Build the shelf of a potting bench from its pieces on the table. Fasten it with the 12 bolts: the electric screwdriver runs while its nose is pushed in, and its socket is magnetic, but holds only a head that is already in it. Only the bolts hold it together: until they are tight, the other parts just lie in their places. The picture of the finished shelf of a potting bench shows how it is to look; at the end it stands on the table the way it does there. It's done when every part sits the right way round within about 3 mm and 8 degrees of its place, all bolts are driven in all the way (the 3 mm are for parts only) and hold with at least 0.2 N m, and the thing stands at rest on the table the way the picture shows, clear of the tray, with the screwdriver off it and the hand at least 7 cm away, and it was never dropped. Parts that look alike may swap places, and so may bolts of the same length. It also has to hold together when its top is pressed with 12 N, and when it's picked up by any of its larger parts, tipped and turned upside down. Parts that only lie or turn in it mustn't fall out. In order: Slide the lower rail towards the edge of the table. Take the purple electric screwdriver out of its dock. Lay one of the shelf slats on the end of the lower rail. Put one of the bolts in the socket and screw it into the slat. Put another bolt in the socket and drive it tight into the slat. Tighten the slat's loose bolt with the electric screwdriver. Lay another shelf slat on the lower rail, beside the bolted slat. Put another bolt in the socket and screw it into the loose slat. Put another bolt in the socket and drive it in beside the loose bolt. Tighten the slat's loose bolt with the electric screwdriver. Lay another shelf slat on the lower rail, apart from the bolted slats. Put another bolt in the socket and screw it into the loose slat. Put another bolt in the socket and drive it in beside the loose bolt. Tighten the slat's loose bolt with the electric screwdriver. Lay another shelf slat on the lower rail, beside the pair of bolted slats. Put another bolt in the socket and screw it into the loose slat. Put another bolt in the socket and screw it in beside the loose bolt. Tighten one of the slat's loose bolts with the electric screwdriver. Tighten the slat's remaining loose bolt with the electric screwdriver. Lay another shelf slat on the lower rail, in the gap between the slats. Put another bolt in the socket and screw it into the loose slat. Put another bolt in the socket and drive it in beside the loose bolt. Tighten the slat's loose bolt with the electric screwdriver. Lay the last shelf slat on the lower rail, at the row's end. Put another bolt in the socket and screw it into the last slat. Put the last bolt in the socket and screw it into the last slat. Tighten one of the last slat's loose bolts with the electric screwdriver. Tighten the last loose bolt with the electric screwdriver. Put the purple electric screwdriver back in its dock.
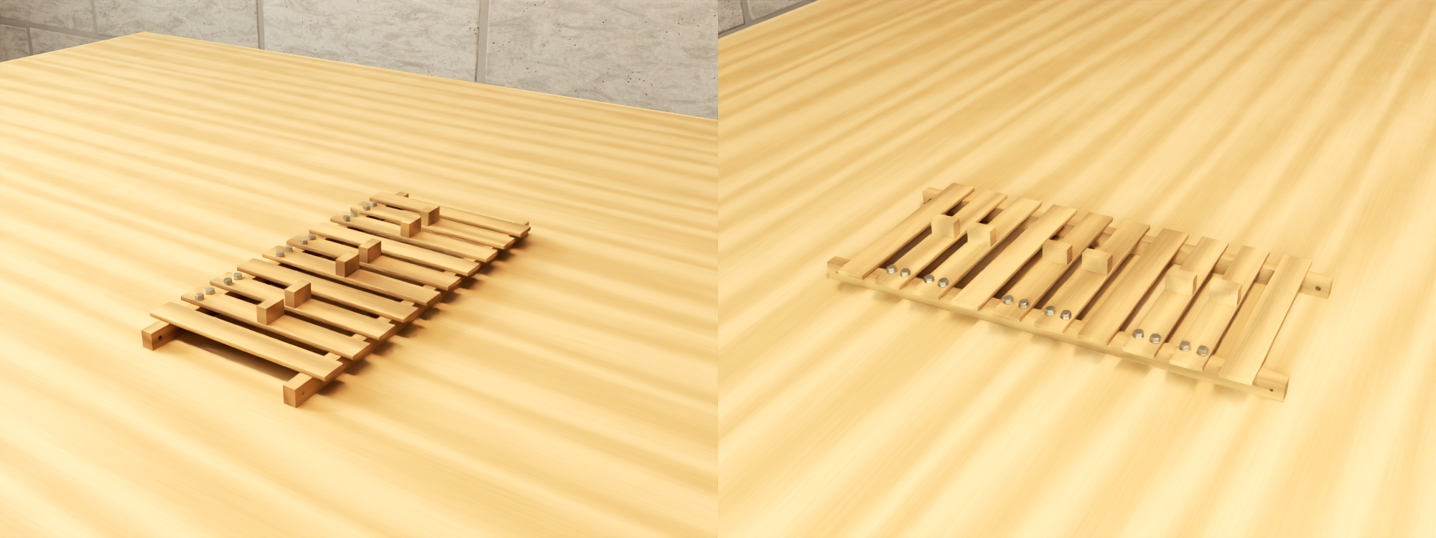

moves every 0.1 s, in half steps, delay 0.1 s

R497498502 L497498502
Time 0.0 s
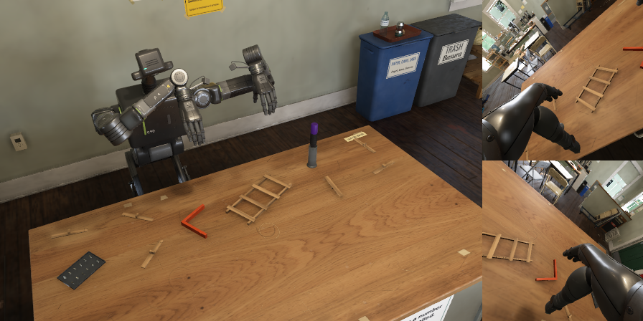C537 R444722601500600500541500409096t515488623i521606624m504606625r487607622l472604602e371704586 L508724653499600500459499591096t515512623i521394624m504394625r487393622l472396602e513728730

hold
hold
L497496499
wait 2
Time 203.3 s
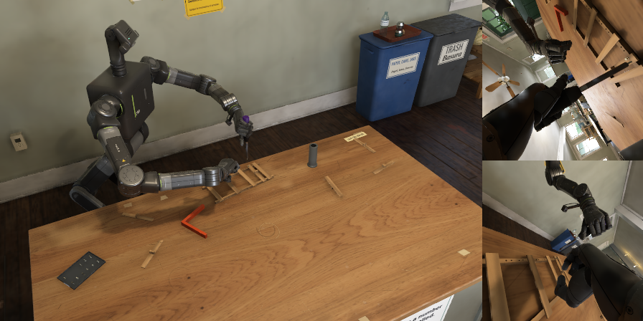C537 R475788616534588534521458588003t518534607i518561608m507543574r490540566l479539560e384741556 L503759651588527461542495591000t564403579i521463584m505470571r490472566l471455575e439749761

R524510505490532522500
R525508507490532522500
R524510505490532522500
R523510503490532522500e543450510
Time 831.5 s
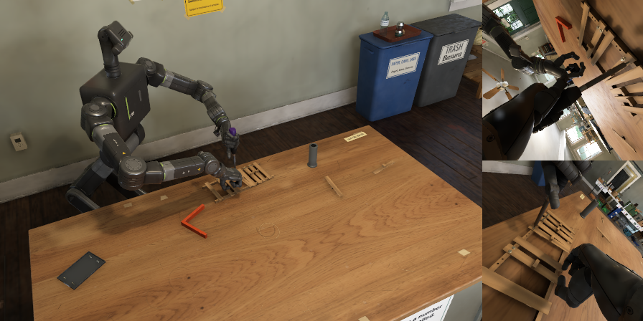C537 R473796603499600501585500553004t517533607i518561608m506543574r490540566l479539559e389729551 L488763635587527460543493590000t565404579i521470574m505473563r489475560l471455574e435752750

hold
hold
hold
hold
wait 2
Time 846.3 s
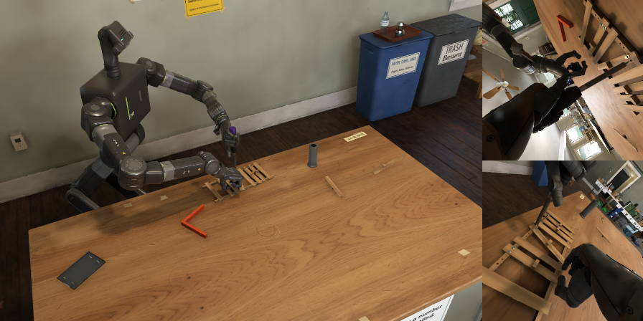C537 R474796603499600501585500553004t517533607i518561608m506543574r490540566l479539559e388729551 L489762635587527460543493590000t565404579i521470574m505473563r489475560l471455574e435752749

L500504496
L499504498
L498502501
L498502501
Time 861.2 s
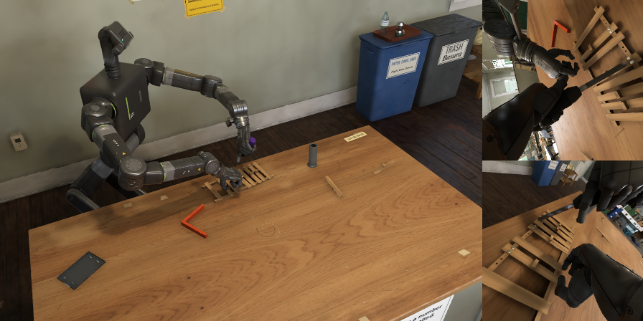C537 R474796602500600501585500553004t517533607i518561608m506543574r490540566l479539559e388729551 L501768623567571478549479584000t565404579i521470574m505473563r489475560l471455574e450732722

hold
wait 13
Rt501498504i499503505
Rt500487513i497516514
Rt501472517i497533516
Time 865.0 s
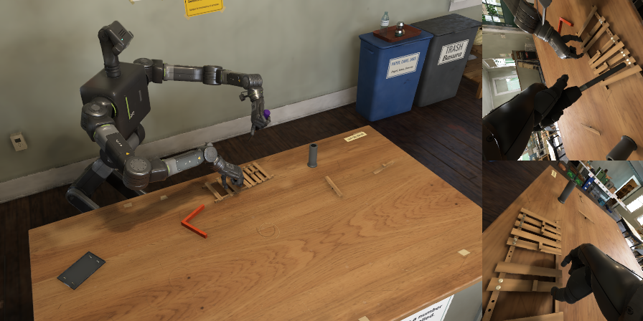C537 R476795608500600501599500512028t515516625i515574625m506543574r490540566l479539559e391732554 L519746645567570478550479584000t565404579i521470574m505473563r489475560l471455574e452721731

R507494517499540498500t500509500i500495500 L536454551
R509494516500540500500t500509500i500495500 L523466535
R507496517500540500500t501507498i501491498m500500499r500500499 L510480517
R507496517500540500500t502516495i503480494m500500497r500500497l501501498 L502490508
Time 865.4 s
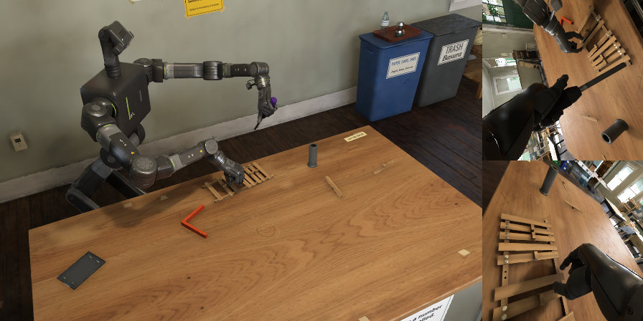C537 R478794611500600501599500485014t515526625i515566625m507543574r490540566l479539559e396734559 L526738655567570478550479584000t565404579i521470574m505473563r489475560l471455574e453716733

R504496519498540501500t502524491i504474490
R504494519498540501500t501517495i502485494m500500497r500500497l501500497
R504494519500538500500t498490504i497516505m500500502r500500502l500500502e530504540
R506496515499538498500t499489504r500500502l500500502
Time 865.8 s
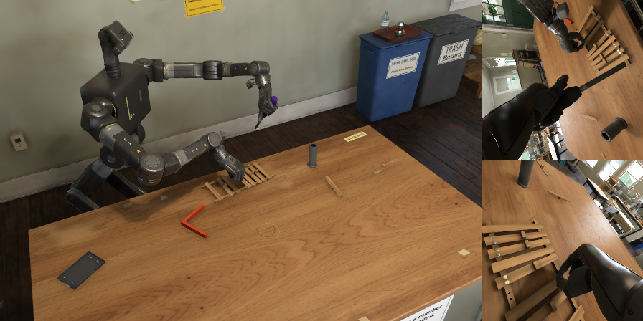C537 R479793615500600501591501458000t516539621i518550621m507543571r490540563l479539557e401737566 L526738655567570478549479584000t565404579i521470574m505473563r489475560l471455574e453715733

R506494515499538498500i498514504l500500502
R505496516498540501500r500500502l500500501
R506494518500540500500
R507494517500540500500
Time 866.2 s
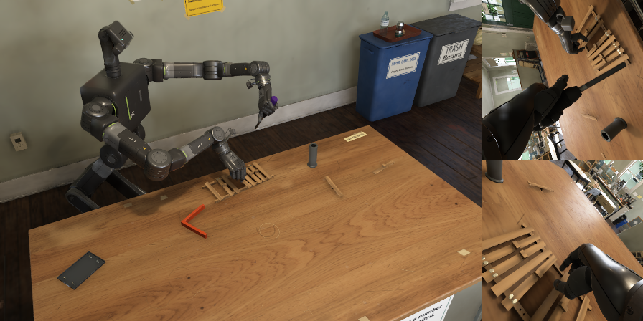C537 R480793618500600501577500436011t515529624i515565625m507543574r490540566l479539559e406738574 L526738655567570478549479584000t565404579i521470574m505473563r489475560l471455574e453715733

R506494515500538500500
R505494513500534500500
R504496511500528500500
R502496508498520501500
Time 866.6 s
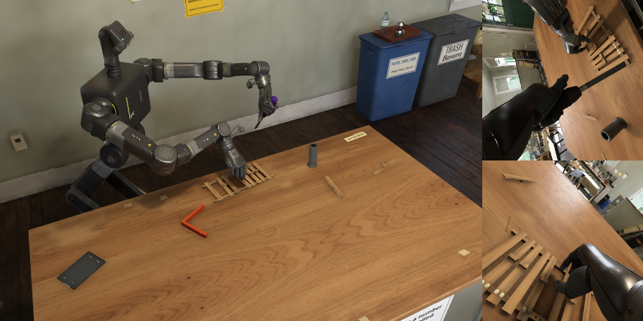C537 R482792621500600501558500419011t515528625i515565625m507543574r490540566l479539560e411739584 L526738655567570478549479584000t565404579i521470574m505473563r489475560l471455574e453715733

hold
R498496501
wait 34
R499500503
R501506513502498499500e505496509
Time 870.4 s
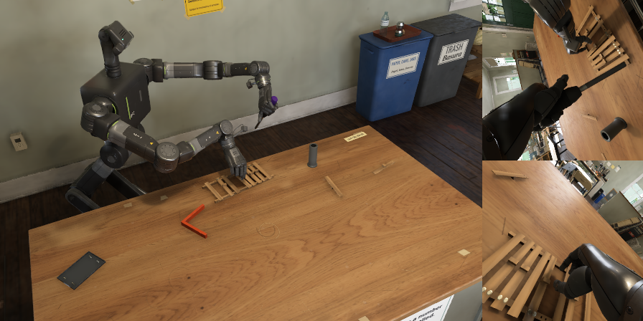C537 R483792622500600500553500415011t515528625i515565625m507543574r490540566l479539560e412740588 L526738655567570478549479584000t565404579i521470574m505473563r489475560l471455574e453715733

R500512523502494499500
R501516525
R500520521500496500500
R502520511
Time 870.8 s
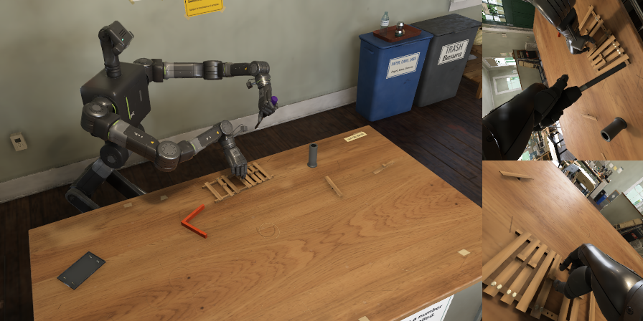C537 R483795625500600501555500417011t515528625i515565625m507543574r490540566l479539560e413740590 L526738655567570478549479584000t565404579i521470574m505473563r489475560l471455574e453715733

R499518503
R499510498
hold
hold
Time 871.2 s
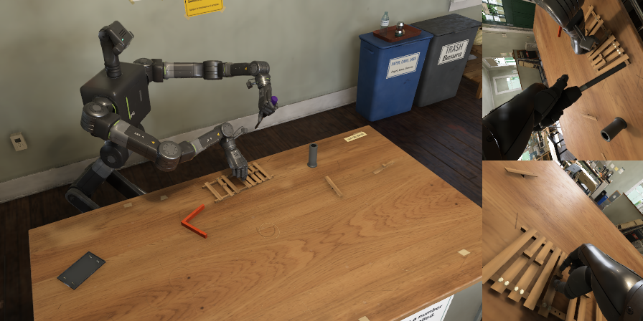C537 R484798627500600501556500417011t515528625i515565625m507543574r490540566l479539560e413741592 L526738655567570478549479584000t565404579i521470574m505473563r489475560l471455574e453715733

Rt500504500i500497500
Rt500506500i500496500
Rt500506500i500496500
Rt500505500i500495500
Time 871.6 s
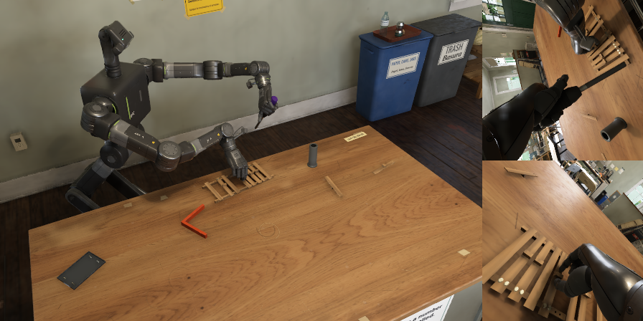C537 R484798627500600501556500417006t515532625i515562625m507543574r490540566l479539560e413741592 L526738655567570478549479584000t565404579i521470574m505473563r489475560l471455574e453715733

Rt500505500i501495500
Ri501495500
Rt500504499i500497499r500500499l500500499
Rt500505498i500497498m500500497r500500497l500500497
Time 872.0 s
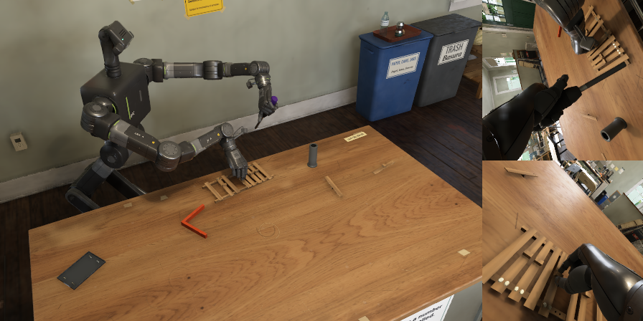C537 R484798627500600501556500417000t515536625i516557626m507543574r490540566l479539560e413741592 L526738655567570478549479584000t565404579i521470574m505473563r489475560l471455574e453715733

Rt501507497i501495498
Ri501494499m500500497r500500497
Rt500506499m500500497r500500497l500500498
Rm500500497l500500498
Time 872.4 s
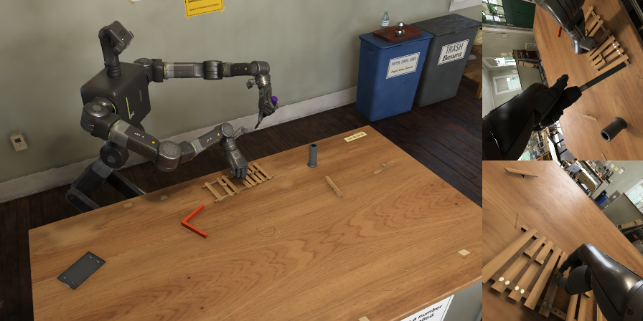C537 R484798627500600501556500417000t515537624i516556625m507543571r490540563l479539557e413741592 L526738655567570478549479584000t565404579i521470574m505473563r489475560l471455574e453715733

Rm500500497r500500497l500501498
Rm500500497r499501498l500501498
Ri500496498
Rt500504499i500497499m500501500
Ri500498499m500500502r500500501l501500501
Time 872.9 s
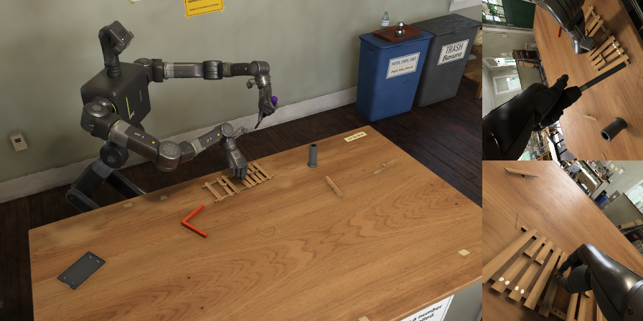C537 R484798627500600501556500417000t515537625i516556625m507544567r490541560l478540554e413741592 L526738655567570478549479584000t565404579i521470574m505473563r489475560l471455574e453715733

Ri501496499
Rt501505499
hold
Rt500505498
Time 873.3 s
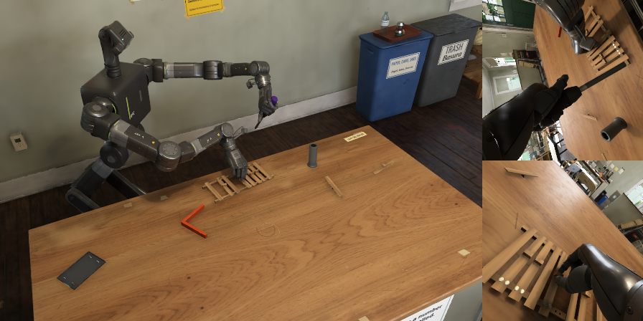C537 R484798627500600501556500417000t515537625i516557625m507544568r490541561l479540555e413741592 L526738655567570478549479584000t565404579i521470574m505473563r489475560l471455574e453715733

Ri500497499
Rt500503499
Rm500500501r500500501l500500501
Rt501506498i501495498
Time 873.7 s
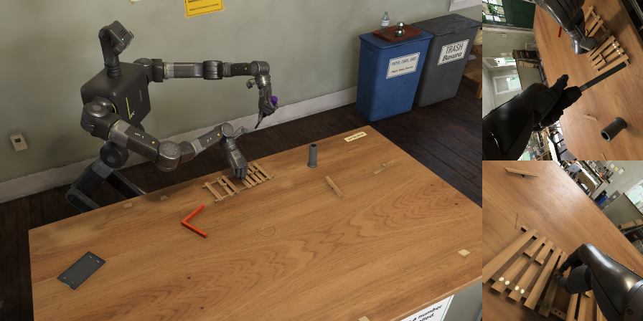C537 R484798627500600501556500417000t515537624i516557625m507544569r490541561l479540555e413741592 L526738655567570478549479584000t565404579i521470574m505473563r489475560l471455574e453715733

Rm500500499r500500499l500500499
Rt501507498i501494498r500501498
Rm500500498
Rm500500498
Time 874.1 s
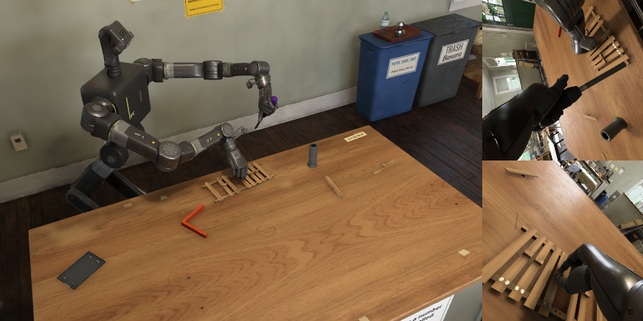C537 R484798627500600501556500417000t515537624i516556625m507544568r490541560l479540555e413741592 L526738655567570478549479584000t565404579i521470574m505473563r489475560l471455574e453715733

Rr500500499
hold
Rt500506498l500500499
hold
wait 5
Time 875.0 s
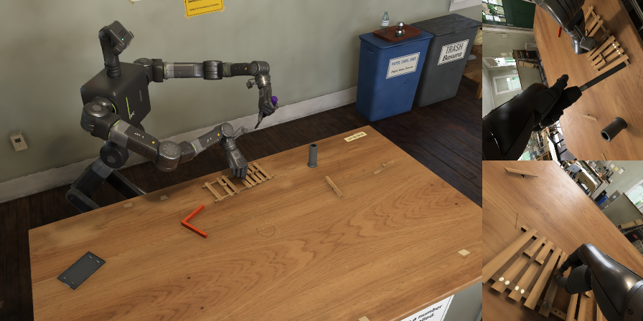C537 R484798627500600501556500417000t515537624i516556625m507544566r490541559l478540553e413741592 L526738655567570478549479584000t565404579i521470574m505473563r489475560l471455574e453715733

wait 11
R496498498
R496500498500504500500
R494500497500506500500
hold
hold
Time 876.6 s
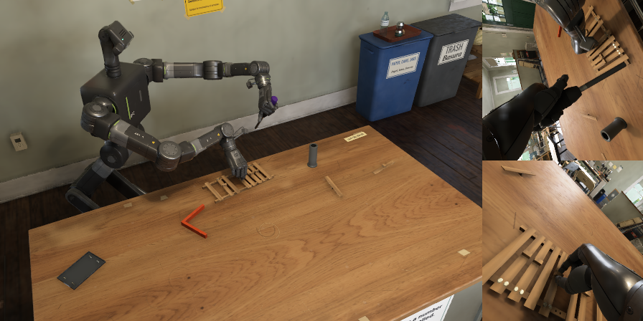C537 R483799627500600500554500416000t515537624i516556625m507544566r490541559l478540553e413742593 L526738655567570478549479584000t565404579i521470574m505473563r489475560l471455574e453715733

hold
hold
hold
hold
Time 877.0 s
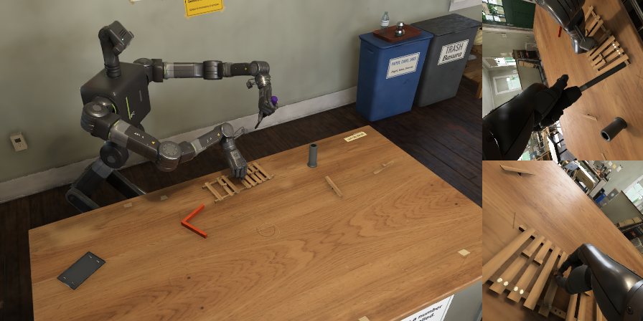C537 R483799627500600500554500416000t515537624i516556625m507544566r490541559l478540553e413742593 L526738655567570478549479584000t565404579i521470574m505473563r489475560l471455574e453715733

hold
hold
hold
hold
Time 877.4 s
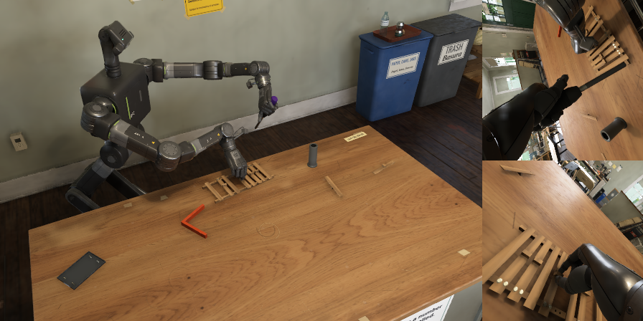C537 R483799627500600500554500416000t515537624i516556625m507544566r490541559l478540553e413742593 L526738655567570478549479584000t565404579i521470574m505473563r489475560l471455574e453715733

hold
hold
hold
hold
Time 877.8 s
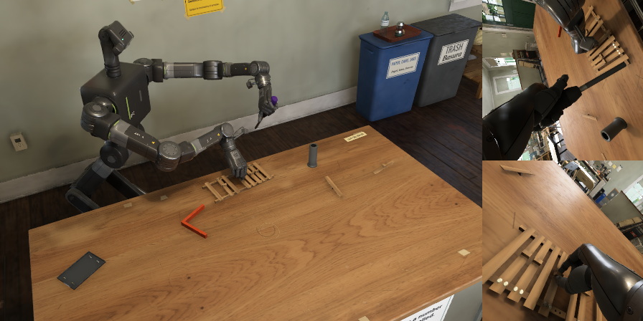C537 R483799627500600500554500416000t515537624i516556625m507544566r490541559l478540553e413742593 L526738655567570478549479584000t565404579i521470574m505473563r489475560l471455574e453715733

hold
hold
hold
hold
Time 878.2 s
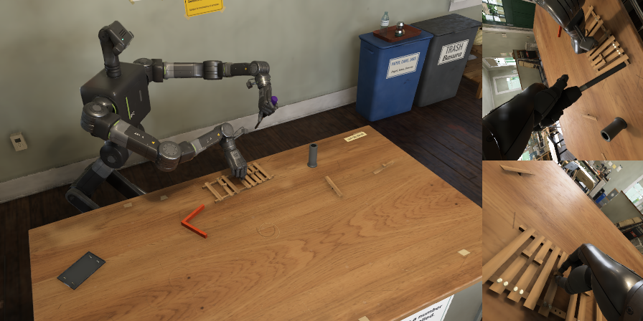C537 R483799627500600500554500416000t515537624i516556625m507544566r490541559l478540553e413742593 L526738655567570478549479584000t565404579i521470574m505473563r489475560l471455574e453715733

hold
hold
hold
hold
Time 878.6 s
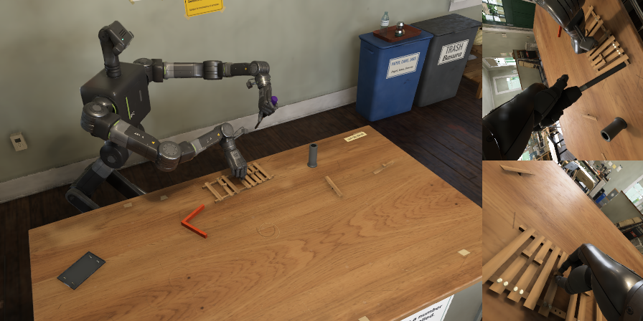C537 R483799627500600500554500416000t515537624i516556625m507544566r490541559l478540553e413742593 L526738655567570478549479584000t565404579i521470574m505473563r489475560l471455574e453715733

hold
hold
hold
hold
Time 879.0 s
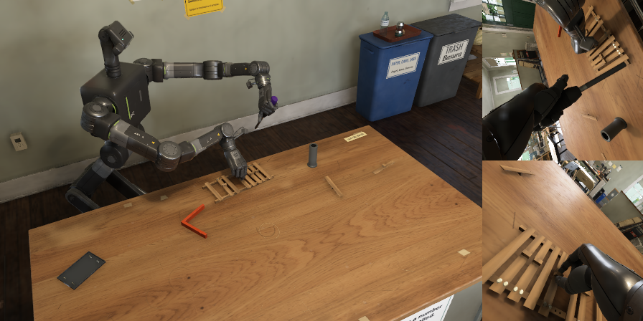C537 R483799627500600500554500416000t515537624i516556625m507544566r490541559l478540553e413742593 L526738655567570478549479584000t565404579i521470574m505473563r489475560l471455574e453715733

hold
hold
hold
hold
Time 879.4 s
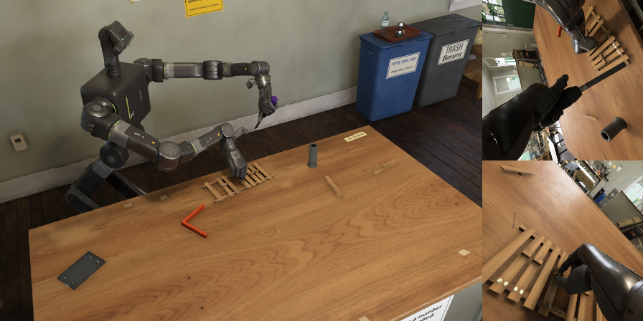C537 R483799627500600500554500416000t515537624i516556625m507544566r490541559l478540553e413742593 L526738655567570478549479584000t565404579i521470574m505473563r489475560l471455574e453715733

hold
Rt501504499i501496499
Rt500501500i500499500
Rt500499500i500501500
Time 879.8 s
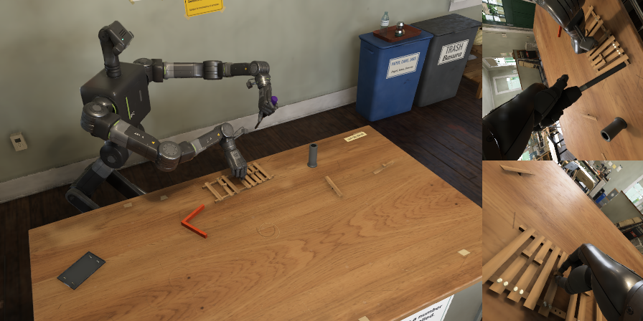C537 R483799627500600500554500416000t515537624i516556625m507544566r490541559l478540553e413742593 L526738655567570478549479584000t565404579i521470574m505473563r489475560l471455574e453715733

Rt500499500i500502500
Rt500498500i500502500
Rt500497500i500503500
Rt500492500i499507500m500500502r500500501l500500501
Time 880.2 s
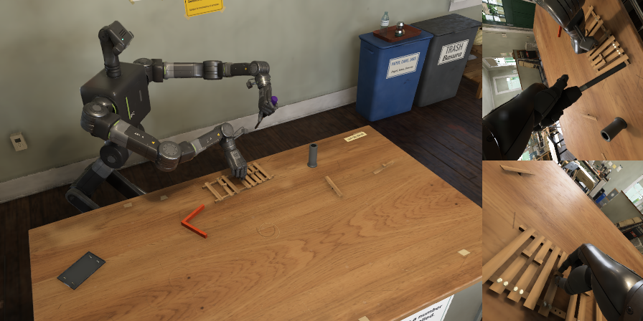C537 R483799627500600500554500416000t515536624i516558625m507544566r490541559l478540553e413742593 L526738655567570478549479584000t565404579i521470574m505473563r489475560l471455574e453715733

Rt500491500i498509500m500501503r500500503l500499504
R499498498t500491500i498510500m499501504r500500504
Rt500494500i499508500m499501503l501499504
Ri499505500m500499504r500499504l501500503
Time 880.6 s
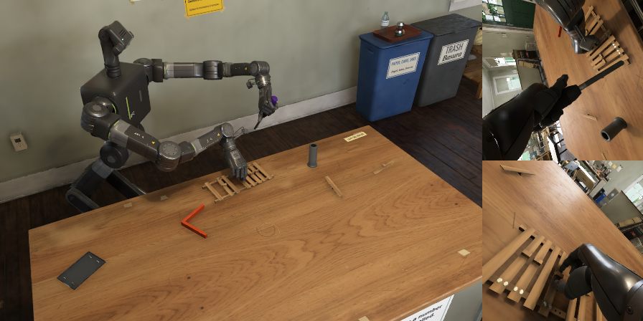C537 R483799627500600500554500416014t515527624i515566625m506545570r490541562l478539557e413742593 L526738655567570478549479584000t564404579i521470576m505473564r489474560l471454575e453715733

Rt500501500i500501501m500499504
R497496499t501507499i501497500
R497488499t501518496i502486497m500500499r500500499l500500498
R497478499t502527491i504476492m500500497r500500497
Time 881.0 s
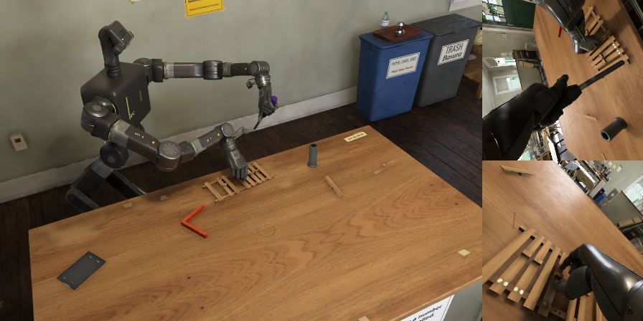C537 R483798627500600500554500416011t515529624i515567625m506544574r490540565l479539559e413742593 L526738655567570478549479584000t564404579i521470573m505472562r489474558l471455574e453715733

R497466499t502523492i503478492l500500497
R497460499t499487503i498509503m500500502r500500502l500500502
R496462498m500500502r500500502l500500502
R498470497m500500502r500500502
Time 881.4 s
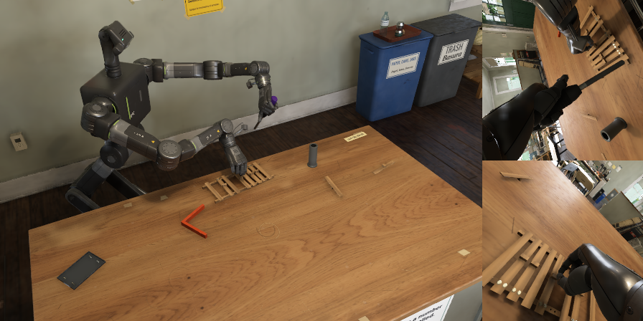C537 R483792627500600501554500416000t516539622i516557623m506543573r490540564l479539558e413740592 L526738655567570478549479584000t564404579i521470573m505472562r489474558l471455574e453715733

R498482497m500500501r500500501l500500501
hold
hold
Ri500501500
hold
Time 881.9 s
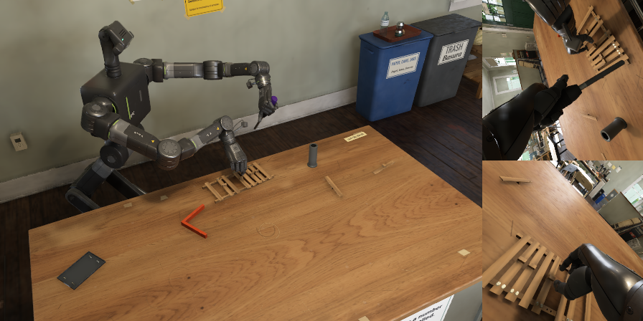C537 R483789626500600500554500416012t515528624i515565625m506544574r490540566l479539559e414738591 L526738655567570478549479584000t564404579i521470573m505472562r489474558l471455574e453715733

hold
Rt500500501i500502501
Rt500492502i499511502
Rt500478502i499525502
Rt500468500i499531499
Rt500469497i501528496
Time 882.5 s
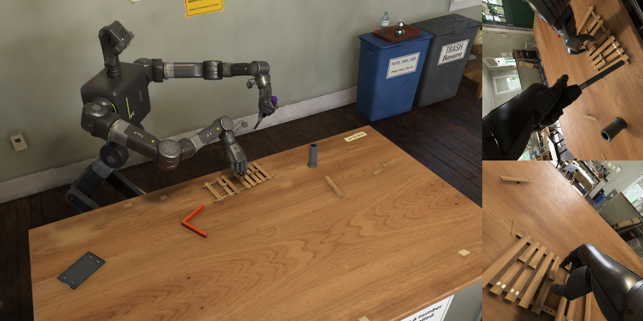C537 R483790626500600500554500416034t515514626i514583628m506544574r490540566l479539559e414738591 L526738655567570478549479584000t564404579i521470573m505472562r489474558l471455574e453715733

Rt500479496i501517496
hold
hold
hold
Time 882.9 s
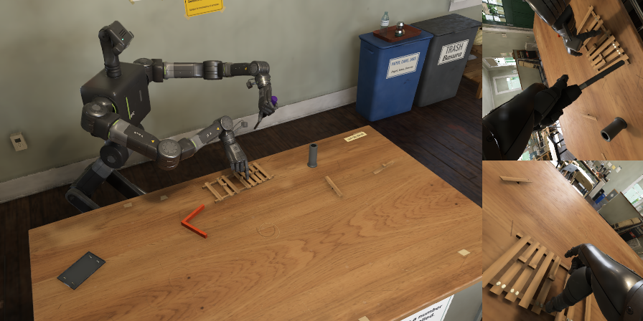C537 R483790626500600500554500416071t515488623i515605624m506544574r490540566l479539559e414738591 L526738655567570478549479584000t564404579i521470573m505472562r489474558l471455574e453715733

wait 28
R497498499500498500500t500510502i500490502 L492496498500500500500
R496498498500494500500t500516502i500484501 L480502493498500497500
R496500493500486500500t500516499i500483496 L471506489494500494500
R492500486499476498500t500513493i500487489 L476504491
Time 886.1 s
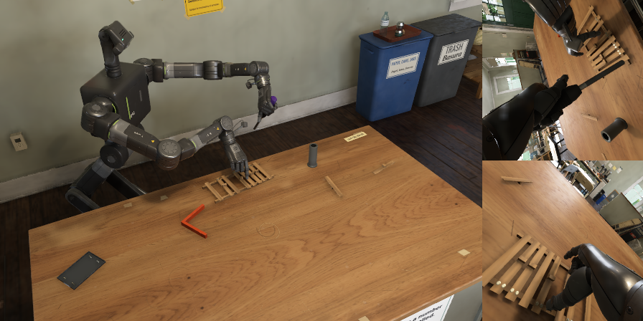C537 R483790626500600500555500417059t515496624i515596625m506544574r490540566l479539559e414738590 L525738655568570477549479585000t564404579i521470573m505472562r489474558l471455574e452716735

R491502480499466498500t500511486i501488483e484494452
R489504477500462500500t501510485i501490488
R490506476501462502500t501509488i501490493
R490504478502462499500t501512494i501490498
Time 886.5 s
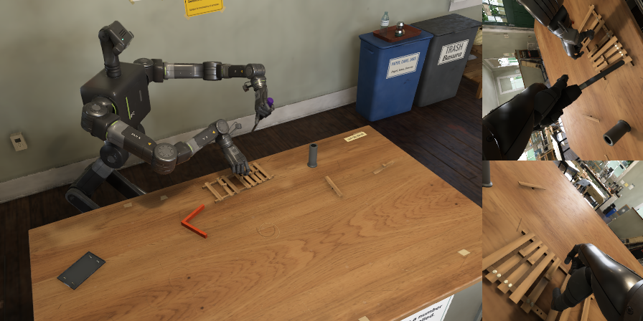C537 R482790623500600500571500429033t515513612i516577609m506544574r490540566l479539559e411738582 L523739654570568476549480585000t564404579i521470573m505472562r489474558l471455574e452718737

R490502478502460499500t501510498i501488500
R489502477500460500500t501511499i501488500
R489502477500460500500t501507500i500495500 L488500495498500497500
R487504478500462500500t501505500i501496500e471488454 L463512484491500489500
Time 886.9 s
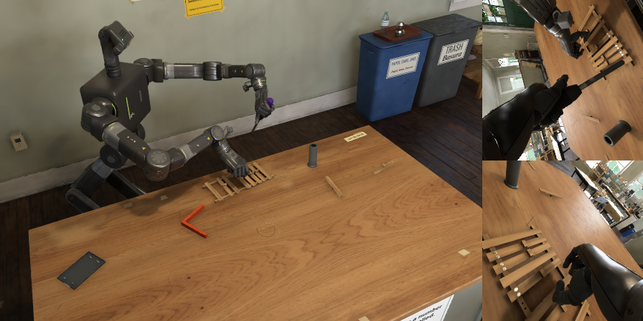C537 R480792619500600500587500451014t517525606i517564608m506544574r490540566l479539559e405737572 L523739653569568476549480585000t564404579i521470573m505472562r489474558l471455574e452718737

R487504478502460499500t500505500i500498500 L436526473485500483500
R488502479502460499500t500498500i501496499 L414532464479500480500
R488502479502462499500t500503497i501491496m500500498r500500498l500500498 L408532456477500476500
R490502478500462500500t501510495i502487493m500500497r500500497l500500497 L406534453477500476500
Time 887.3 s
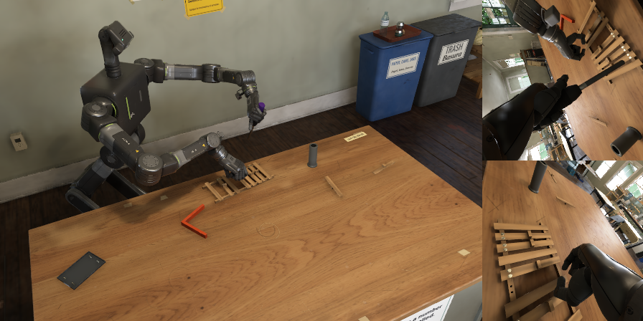C537 R478793614500600501597500476006t517531606i518560608m506544574r490540566l479539559e399735563 L513743648576558471547483587000t564404579i521470573m505472562r489474558l471455574e448725745

R489502477500462500500t501512494i502489493m500500497l501500497 L406536450477500476500
R491504477500460500500t500496502i499507503m500500499r500500499l501500500 L409534451477502476500
R490504478500460500500t500496503m500500502r500500502l500500502e479480473 L414536455478502478500
R490502478500460500500 L434540466483500482500
